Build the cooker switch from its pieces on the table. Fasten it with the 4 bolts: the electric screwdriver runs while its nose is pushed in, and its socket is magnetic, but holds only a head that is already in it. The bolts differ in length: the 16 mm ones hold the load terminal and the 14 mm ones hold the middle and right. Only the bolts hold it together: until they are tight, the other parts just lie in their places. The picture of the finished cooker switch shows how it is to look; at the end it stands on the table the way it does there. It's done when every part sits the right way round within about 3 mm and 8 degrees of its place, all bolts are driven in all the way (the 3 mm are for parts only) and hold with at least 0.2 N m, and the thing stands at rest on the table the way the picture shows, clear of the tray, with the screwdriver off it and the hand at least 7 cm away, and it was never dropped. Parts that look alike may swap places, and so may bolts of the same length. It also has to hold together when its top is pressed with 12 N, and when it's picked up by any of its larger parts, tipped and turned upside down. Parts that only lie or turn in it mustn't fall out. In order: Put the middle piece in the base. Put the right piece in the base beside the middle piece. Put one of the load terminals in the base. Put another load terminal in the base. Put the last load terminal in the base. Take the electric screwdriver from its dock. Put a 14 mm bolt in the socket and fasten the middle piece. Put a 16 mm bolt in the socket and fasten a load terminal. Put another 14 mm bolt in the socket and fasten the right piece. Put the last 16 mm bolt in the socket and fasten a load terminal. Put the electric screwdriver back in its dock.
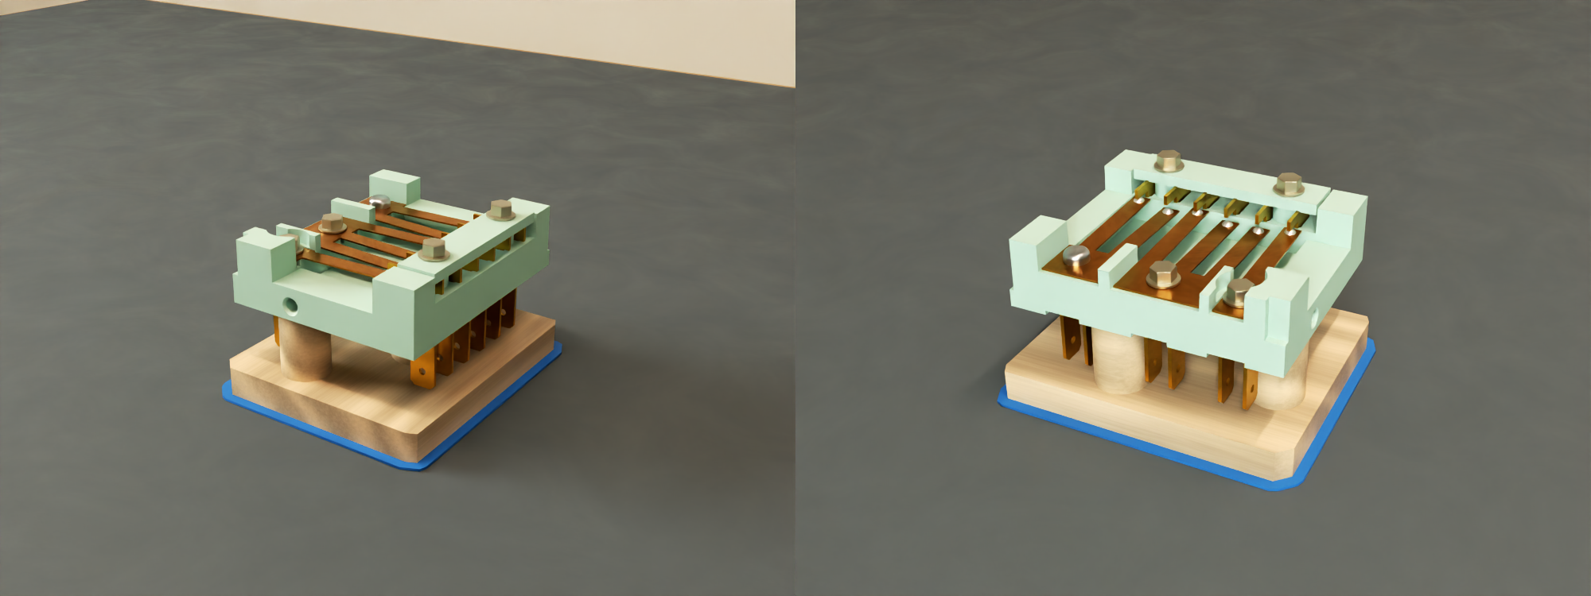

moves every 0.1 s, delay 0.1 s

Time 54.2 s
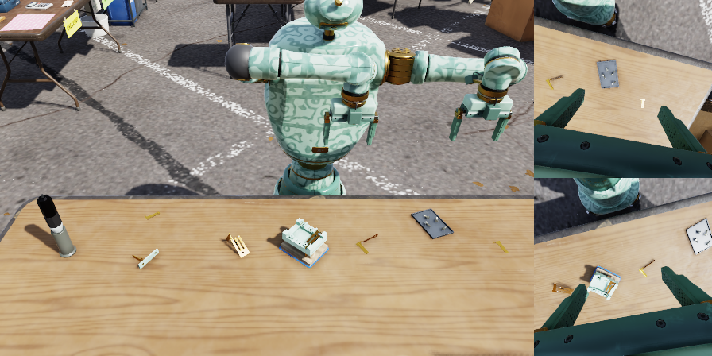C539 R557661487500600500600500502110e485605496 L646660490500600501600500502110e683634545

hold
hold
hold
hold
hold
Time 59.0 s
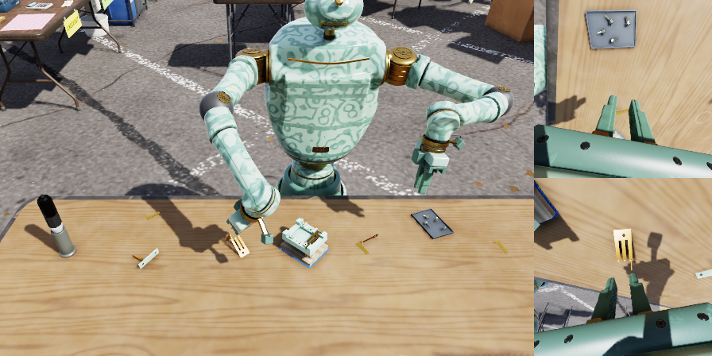C539 R478712452470586541423504436020e467638491 L608692473496599490505490401020e669647520

R493503497498505504500 L494500509511504494500
hold
L499499502
hold
hold
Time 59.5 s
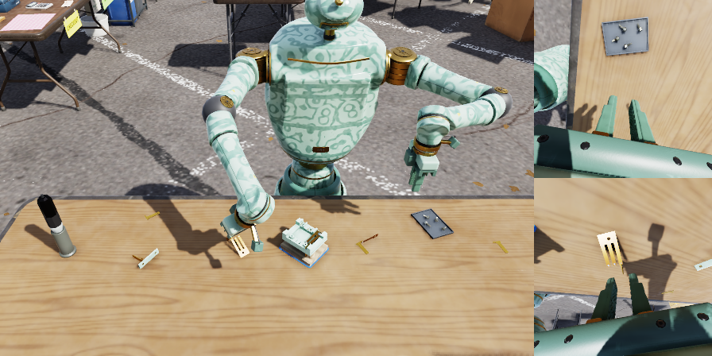C539 R476713451469586541420500439020e467639491 L606692476501600500501500400020e666645516

hold
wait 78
R500500501500500500492
R498504502
R496510505
R494516509500501499500
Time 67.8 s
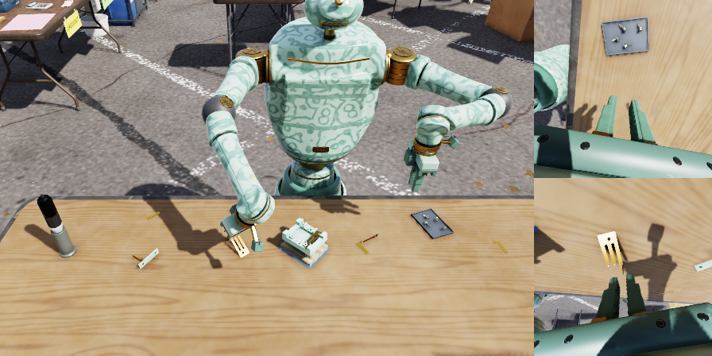C539 R476714451469586541421500439012e466640491 L606692475501600500501500400020e666645516

R493519512
R493517511
R495513508499500500503
R498508504
R498504503500500500495
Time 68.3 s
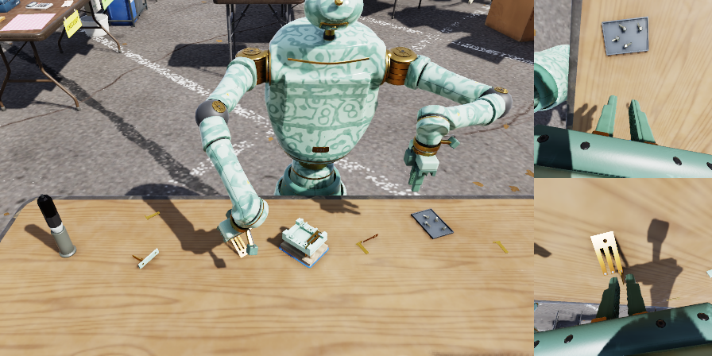C539 R473723456470586541420500440015e461643493 L606692475501600500501500400020e666645516

R499502502
R499502501
hold
hold
hold
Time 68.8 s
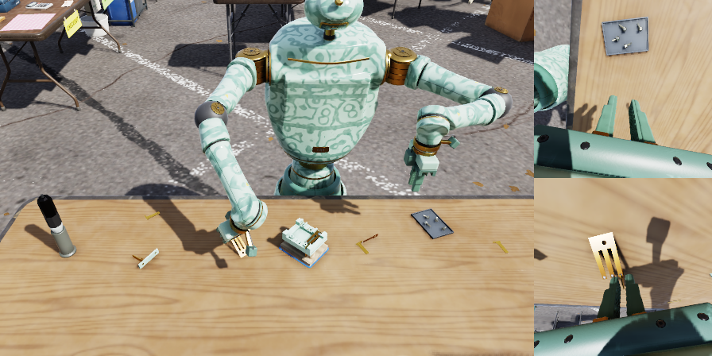C539 R473724457470586541420501440010e461644493 L606692475501600500501500400020e666645516

hold
hold
R499499501
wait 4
R501500500500500500490
hold
R500499501
